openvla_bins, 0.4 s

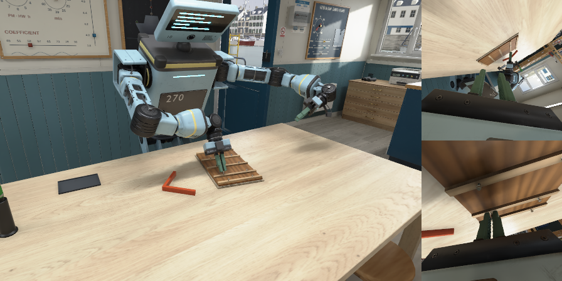R 51 121 1104, 24 95 -18, 94 -18 29, 6. L 441 -114 1306, -78 62 -10, -9 -27 -96, 28. Base. Camera 1321, 3 -93 -37

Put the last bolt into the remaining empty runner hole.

129 131 129 128 128 128 0 128 128 128 128 128 128 65 128 128 128
